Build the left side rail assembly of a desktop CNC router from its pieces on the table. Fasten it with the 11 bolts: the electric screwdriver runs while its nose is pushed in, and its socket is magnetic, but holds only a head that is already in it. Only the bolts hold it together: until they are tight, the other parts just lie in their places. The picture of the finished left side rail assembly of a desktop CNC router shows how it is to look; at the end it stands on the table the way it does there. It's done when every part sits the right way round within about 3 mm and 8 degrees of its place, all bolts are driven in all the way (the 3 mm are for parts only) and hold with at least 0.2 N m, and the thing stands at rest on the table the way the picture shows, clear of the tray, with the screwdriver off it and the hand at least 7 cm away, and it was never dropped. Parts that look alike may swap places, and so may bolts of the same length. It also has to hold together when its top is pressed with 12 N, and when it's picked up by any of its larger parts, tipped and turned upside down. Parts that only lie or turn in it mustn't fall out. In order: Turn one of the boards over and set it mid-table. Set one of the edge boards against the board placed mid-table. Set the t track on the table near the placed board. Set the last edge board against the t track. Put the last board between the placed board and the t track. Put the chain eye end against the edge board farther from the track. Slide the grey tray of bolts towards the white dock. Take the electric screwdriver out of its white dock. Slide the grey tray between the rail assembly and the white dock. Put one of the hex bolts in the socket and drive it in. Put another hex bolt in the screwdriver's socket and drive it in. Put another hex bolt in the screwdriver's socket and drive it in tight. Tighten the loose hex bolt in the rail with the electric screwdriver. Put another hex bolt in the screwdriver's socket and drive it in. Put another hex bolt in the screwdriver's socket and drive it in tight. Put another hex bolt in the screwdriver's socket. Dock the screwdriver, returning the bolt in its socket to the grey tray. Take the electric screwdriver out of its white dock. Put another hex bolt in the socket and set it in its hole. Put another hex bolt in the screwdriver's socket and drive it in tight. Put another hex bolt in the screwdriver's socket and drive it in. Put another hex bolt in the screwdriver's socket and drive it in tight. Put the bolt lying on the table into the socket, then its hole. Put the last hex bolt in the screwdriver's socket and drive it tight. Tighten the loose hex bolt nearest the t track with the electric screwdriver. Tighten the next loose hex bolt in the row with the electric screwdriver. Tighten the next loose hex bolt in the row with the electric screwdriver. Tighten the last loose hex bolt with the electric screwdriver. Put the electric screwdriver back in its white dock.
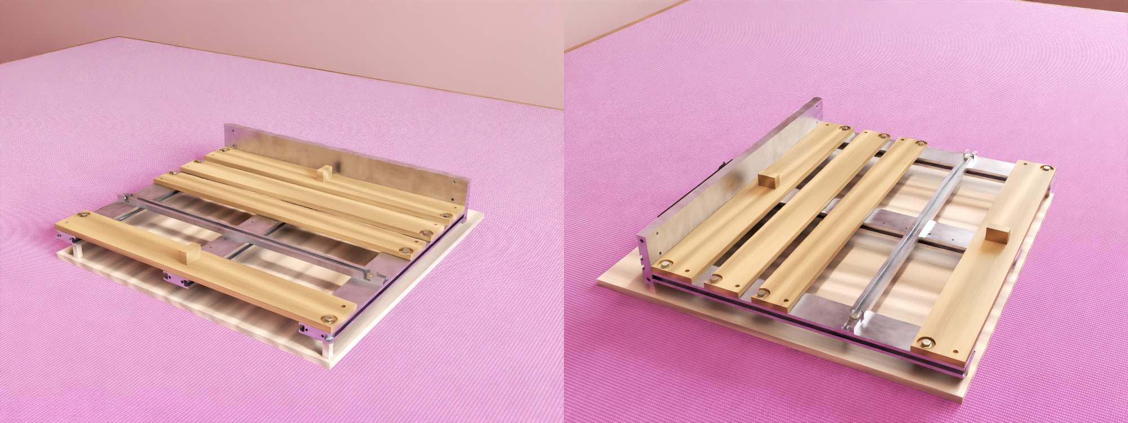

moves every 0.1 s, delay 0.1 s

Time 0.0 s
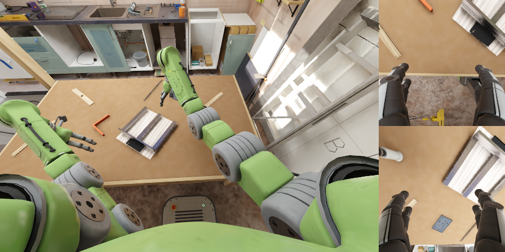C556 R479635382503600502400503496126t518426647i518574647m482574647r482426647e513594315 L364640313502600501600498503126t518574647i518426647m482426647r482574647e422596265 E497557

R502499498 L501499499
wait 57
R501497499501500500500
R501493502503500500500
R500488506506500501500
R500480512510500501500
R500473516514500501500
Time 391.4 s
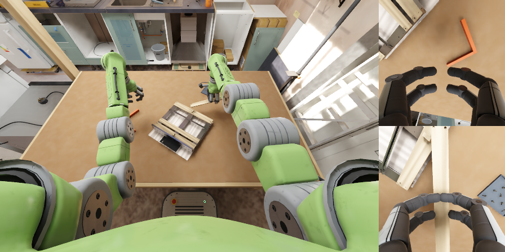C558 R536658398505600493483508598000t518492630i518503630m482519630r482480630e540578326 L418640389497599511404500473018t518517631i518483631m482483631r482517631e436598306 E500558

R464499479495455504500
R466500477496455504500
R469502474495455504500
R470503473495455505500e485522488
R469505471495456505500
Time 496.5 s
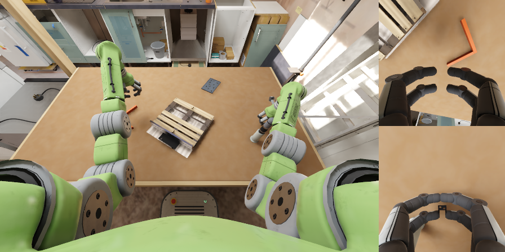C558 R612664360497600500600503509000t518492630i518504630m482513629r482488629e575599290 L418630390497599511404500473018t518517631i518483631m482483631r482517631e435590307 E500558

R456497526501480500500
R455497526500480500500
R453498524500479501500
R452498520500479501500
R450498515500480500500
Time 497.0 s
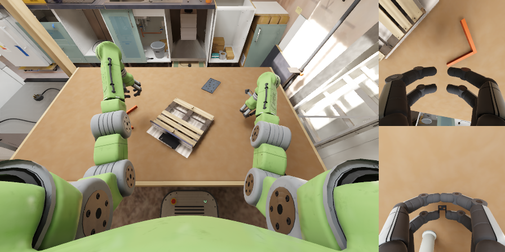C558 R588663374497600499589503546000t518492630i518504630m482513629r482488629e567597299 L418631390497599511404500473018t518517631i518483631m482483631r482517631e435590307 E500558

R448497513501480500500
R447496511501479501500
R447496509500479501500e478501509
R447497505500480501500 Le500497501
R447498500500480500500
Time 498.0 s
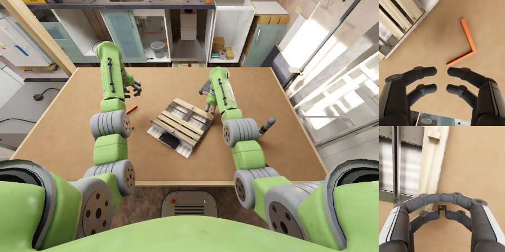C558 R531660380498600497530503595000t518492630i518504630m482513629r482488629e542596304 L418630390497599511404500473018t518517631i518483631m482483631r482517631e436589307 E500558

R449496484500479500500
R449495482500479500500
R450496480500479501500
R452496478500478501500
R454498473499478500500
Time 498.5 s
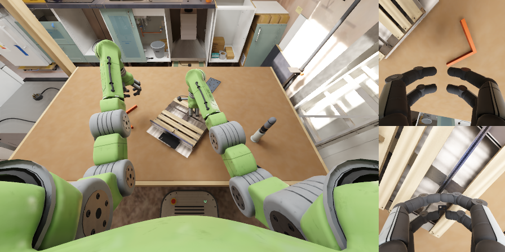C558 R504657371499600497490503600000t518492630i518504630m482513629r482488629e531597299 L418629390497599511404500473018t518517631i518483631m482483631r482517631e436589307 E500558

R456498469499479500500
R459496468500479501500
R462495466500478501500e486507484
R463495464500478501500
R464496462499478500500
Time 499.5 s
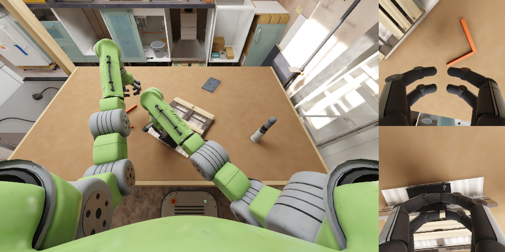C558 R463654336502600498421503562000t518492630i518504630m482513629r482488629e515600281 L418629390497599511404500473018t518517631i518483631m482483631r482517631e436588307 E500558

R493516491499494501500
R499518497
R502517500
R501512501
R500506500
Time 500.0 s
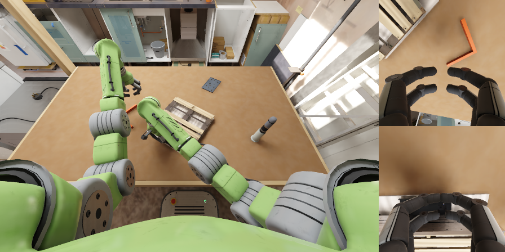C558 R460663333502600497417503555000t518492630i518504630m482513629r482488629e514603279 L418629390497599511404500473018t518517631i518483631m482483631r482517631e436588307 E500558

R501502499
hold
hold
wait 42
R501501499
R502504500500500499500
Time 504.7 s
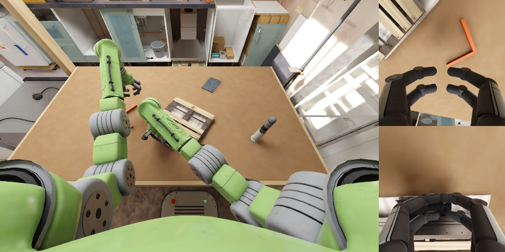C558 R460664334502600497417503556000t518492630i518504630m482513629r482488629e514604279 L418629390497599511404500473018t518517631i518483631m482483631r482517631e436588307 E500558

R503506501500501499500
R503506501
R502505500
R502504499
R501502499500500500500
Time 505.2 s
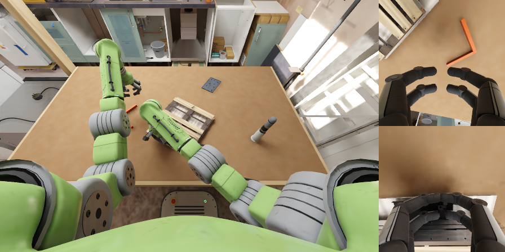C558 R460667334503600497417504556000t518492630i518504630m482513629r482488629e514605280 L418629390497599511404500473018t518517631i518483631m482483631r482517631e436588307 E500558

hold
hold
R501501499
hold
R501501499
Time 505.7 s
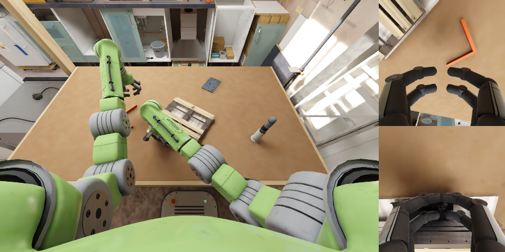C558 R460668334503600497417504556000t518492630i518504630m482513629r482488629e514606280 L418629390497599511404500473018t518517631i518483631m482483631r482517631e436588307 E500558

hold
R501501499
hold
hold
R501501499m500490495
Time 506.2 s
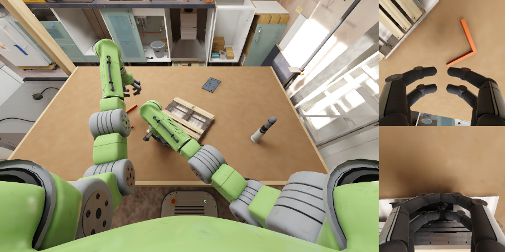C558 R460668334503600497417504556000t518492630i518504630m482512629r482488629e514606280 L418629390497599511404500473018t518517631i518483631m482483631r482517631e436588307 E500558

hold
hold
hold
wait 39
Rt500503497i500495495m500493497r500507496
Rt500495500i500506499m500501500r500500499
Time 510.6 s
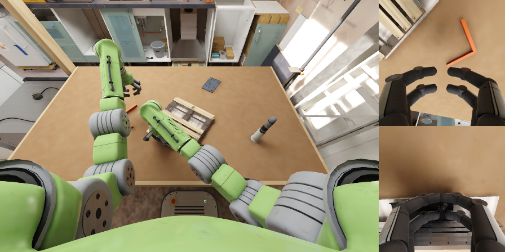C558 R460669334503600497417504556000t518492630i518504630m482512629r482488629e513606280 L418629390497599511404500473018t518517631i518483631m482483631r482517631e436588307 E500558

Rt500490501i500514501m500505502r500494502
Rm500506502r500494502
Rt500494501m500505502r500494502
Ri500504500m500505501
Rm500504501r500496501
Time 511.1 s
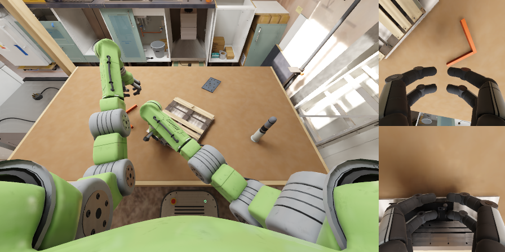C558 R460669334503600497417504556019t518482631i518517631m482518630r482482631e514606280 L418629390497599511404500473018t518517631i518483631m482483631r482517631e436588307 E500558

Rm500503501
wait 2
R502499499r500499500
R502497499
R503498500m500500501r500501500
R504499500m500499500
R506499499m500498500r500502500
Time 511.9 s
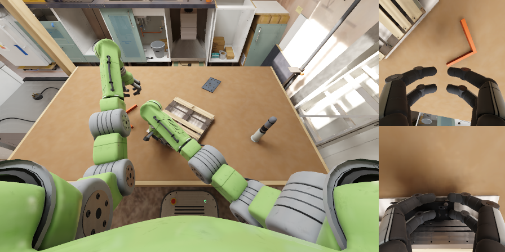C558 R461668334503600497417504556020t518482631i518518630m482520631r482480631e514606280 L418629390497599511404500473018t518517631i518483631m482483631r482517631e436588307 E500558

R507498498
R507498497
R507499497
R507500497
R507500497
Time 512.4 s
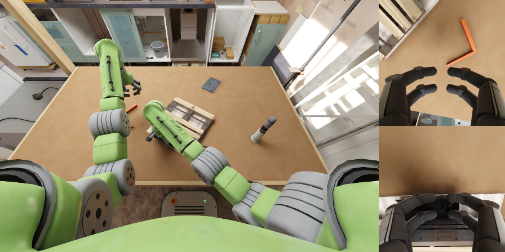C558 R464668334503600497417504556020t518482631i518518630m482518631r482482631e516607278 L418629390497599511404500473018t518517631i518483631m482483631r482517631e436588307 E500558

R506500496
R505499496
R504499496
R503500497
hold
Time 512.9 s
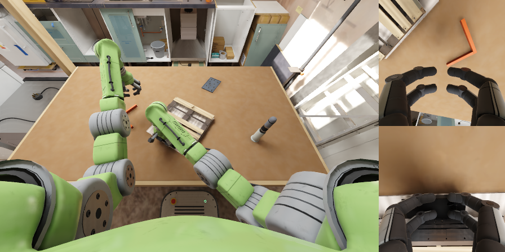C558 R467668332503600497417504556020t518482631i518518630m482518631r482482631e518608277 L418629390497599511404500473018t518517631i518483631m482483631r482517631e436588307 E500558

R500499501
R496499504
R492499506
R489500508
R488500509
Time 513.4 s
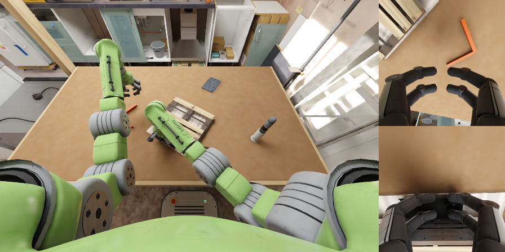C558 R465668334503600497417504556020t518482631i518517630m482518631r482482631e517607278 L418629390497599511404500473018t518517631i518483631m482483631r482517631e436588307 E500558

R490499507i500501501
R493498505i500502501
R496499503
Ri500502501
R501499499
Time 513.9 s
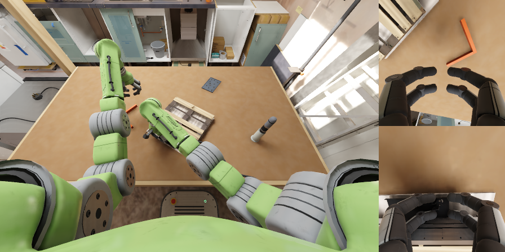C558 R460668337503600497417505556019t518482631i518517630m482518631r482482631e512604282 L419629390497599511404500473018t518517631i518483631m482483631r482517631e436588307 E500558

hold
hold
hold
hold
Ri500499500
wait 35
R500499497
hold
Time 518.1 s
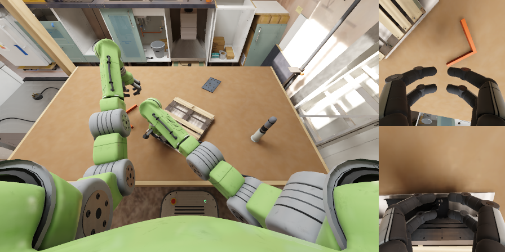C558 R460668337503600497417504556020t518482631i518518631m482518631r482482631e512604282 L418629390497599511404500473018t518517631i518483631m482483631r482517631e436588307 E500558

R499499497
R499499497
R500499498
hold
hold
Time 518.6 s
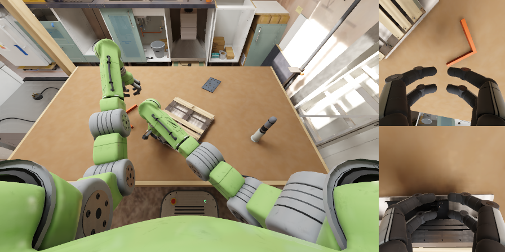C558 R459668336503600497417504556020t518482631i518518631m482518631r482482631e512604282 L418629390497599511404500473018t518517631i518483631m482483631r482517631e436588307 E500558

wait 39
R502499500
R502497501
R501494500
R499486498
R498480495
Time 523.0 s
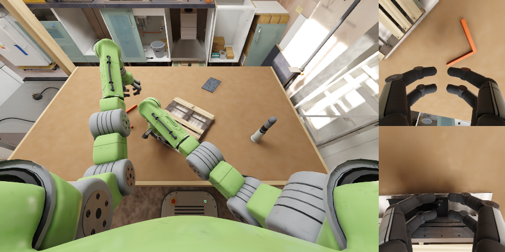C558 R459666337503600497417504556020t518482631i518518631m482518631r482482631e512604282 L418629390497599511404500473018t518517631i518483631m482483631r482517631e436588307 E500558

R497479495
R498484495
R499491497
hold
R501499499
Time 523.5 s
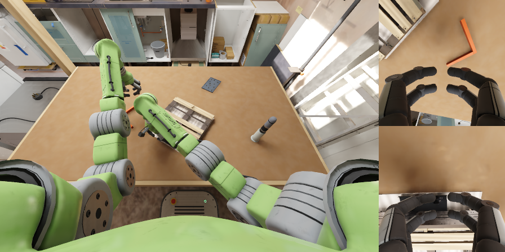C558 R458659335503600497417504556020t518482631i518518631m482518631r482482631e511600281 L418629390497599511404500473018t518517631i518483631m482483631r482517631e436588307 E500558

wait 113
Lt500502502i500498502m500498502r500502502
Lt500510509i500488510m500488510r500512510
Lt500530517i500467517m500467517r500532517
Lt500544515i500452514m500452514r500548514
Lt500544506i500456505m500456505r500544505
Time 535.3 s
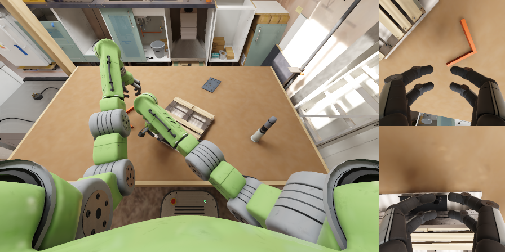C558 R458659335503600497417504556020t518482631i518518631m482518631r482482631e511600281 L418629390497599511404500473042t518528641i518470641m482471641r482529641e436588307 E500558

Li500474499r500527499
Lt500514498i500489498m500488498r500512498
Lt500505499i500496499m500496499r500504499
Lt500503500
Lt500501500
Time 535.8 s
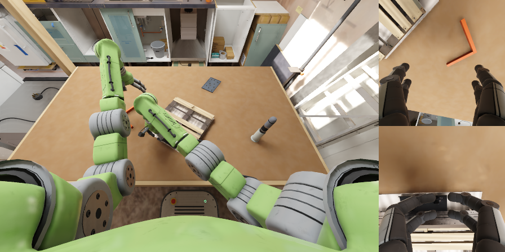C558 R458659335503600497417504556020t518482631i518518631m482518631r482482631e511600281 L418629390497599511404500473126t518574647i518427647m482426647r482574647e436588307 E500558

Lt500499500
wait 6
R501498499
R501495500
R502492500
R506486501501500500500
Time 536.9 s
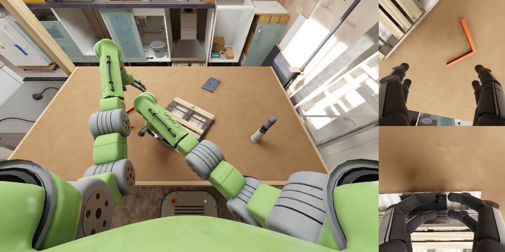C558 R458657335503600497417504556020t518482631i518518631m482518631r482482631e511599281 L418629390497599511404500473126t518574647i518426647m482426647r482574647e436588307 E500558

R512481502
R522477505502501501500
R532477507504501501500
R540479509505500502500
R546480510505500502500e525507491
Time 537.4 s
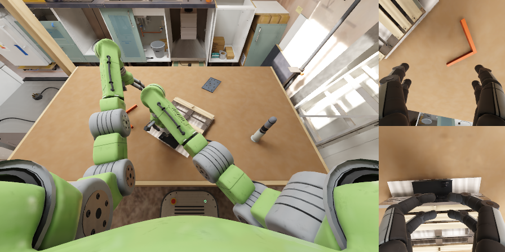C558 R469647338501600502418500557020t518482631i518518631m482518631r482482631e517597279 L419629390497599511404500473126t518574647i518426647m482426647r482574647e436588307 E500558

R548480511505500501500
R548480512506500501500e522506494
R547479512506501501500e520508495
R547480510505501501500e518511497 Le500497500
R547480511505500501500
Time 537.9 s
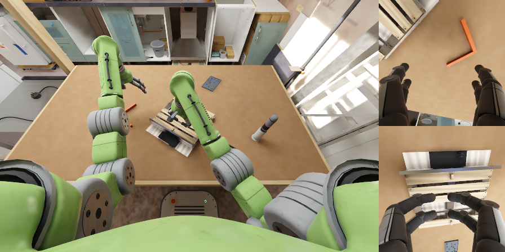C558 R493632345497599513418490557020t518482631i518518631m482518631r482482631e531598274 L418625390497599511404500473126t518574647i518426647m482426647r482574647e436586308 E500558

R548480511506500501500e516507500
R547481511506500501500
R546480511505501501500
R545478512505501501500
R545479512506500501500
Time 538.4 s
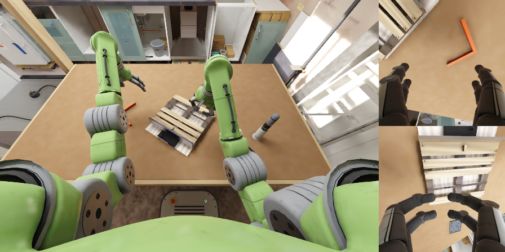C558 R518619352494597523419481556020t518482631i518518631m482518631r482482631e540599273 L418623390497599511404500473126t518574647i518426647m482426647r482574647e435583308 E500558

R545478512506500501500e514494505
R545478512506501501500
R545478511506501502500
R545480510506501502500
R543481511505500501500
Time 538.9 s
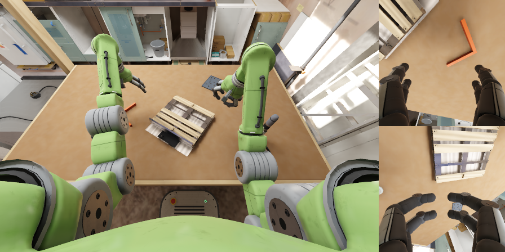C558 R542609359490594534420472554020t518482631i518518631m482518631r482482631e548598275 L418624390497599511404500473126t518574647i518426647m482426647r482574647e436584308 E500558

R538484510505500501500
R528488506
R517493502502501500500
R508496500
hold
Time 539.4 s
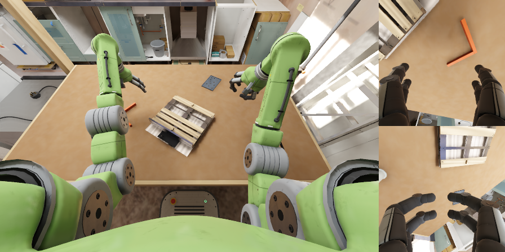C558 R557603363489591539421468552020t518482631i518518631m482518631r482482631e554594279 L418624390497599511404500473126t518574647i518426647m482426647r482574647e435584307 E500558

hold
R500500499501500500500
hold
hold
hold
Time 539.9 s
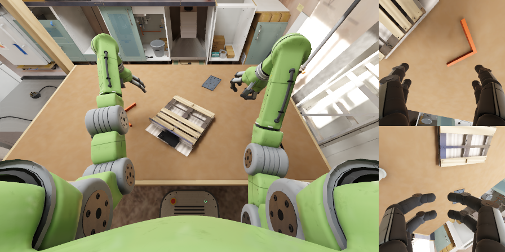C558 R558603363489591540421468552020t518482631i518518631m482518631r482482631e555595279 L418624390497599511404500473126t518574647i518426647m482426647r482574647e435584307 E500558

hold
B500499497
R500499499 B500496485
B501490467
B501486452
B501484445
B500484447
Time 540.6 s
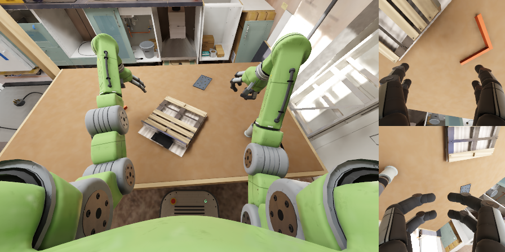C558 R558602363490591540421468552020t518482631i518518631m482518631r482482631e556595279 L419624390497599511404500473126t518574647i518426647m482426647r482574647e437584308 E500558

B500487458
B500493476
B501497487
B502495481
B503490464
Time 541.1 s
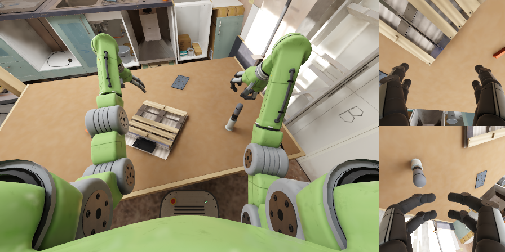C558 R557603363489591540421467552020t518482631i518518631m482518631r482482631e554595279 L418624390496599511404499473126t518574647i518426647m482426647r482574647e434584308 E500558

B504485449
B504483444
B504484449
B503488461
B502494479
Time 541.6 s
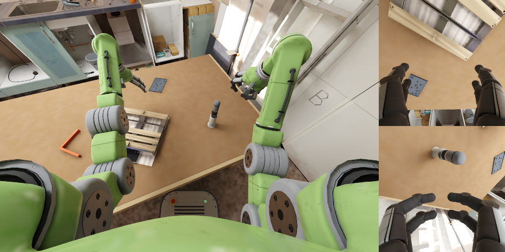C558 R557603363489591540421467552020t518482631i518518631m482518631r482482631e553595278 L418624390496599510404499473126t518574647i518426647m482426647r482574647e434584307 E500558

B501497487
B503495479
B505491461
B507487448
B508485445
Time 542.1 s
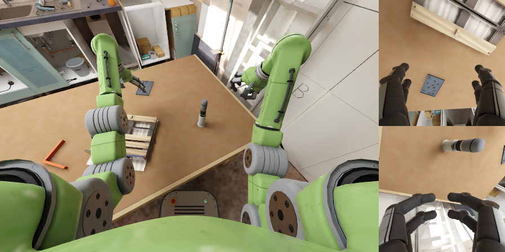C557 R558602363490591540421468552020t518482631i518518631m482518631r482482631e557595280 L419625390498599511404501473126t518574647i518426647m482426647r482574647e438584308 E500558

B507486450
B505490463
B502495481
B502497487
B504495476
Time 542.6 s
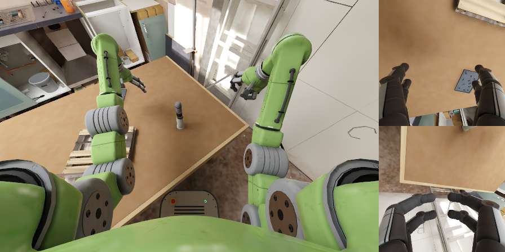C558 R557603363488591540421467552020t518482631i518518631m482518631r482482631e553595278 L418624389496599511404499473126t518574647i518426647m482426647r482574647e434584307 E500558

B507492459
B509489447
B510487444
B509488450
B507492464
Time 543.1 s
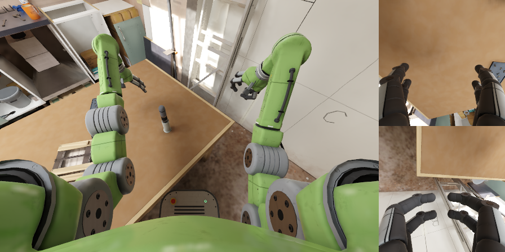C558 R558603363489591540421468552020t518482631i518518631m482518631r482482631e555595279 L419625390497599510404500473126t518574647i518426647m482426647r482574647e436584307 E500558

B503497483
hold
hold
hold
hold
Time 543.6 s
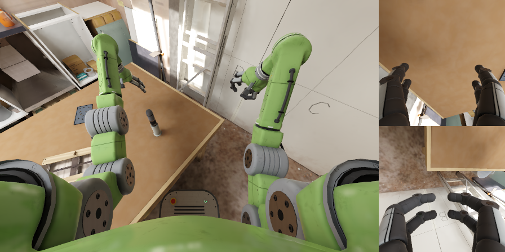C558 R558602363489591540421468552020t518482631i518518631m482518631r482482631e555595279 L418624390497599511404500473126t518574647i518426647m482426647r482574647e436584308 E500558

hold
hold
hold
hold
hold
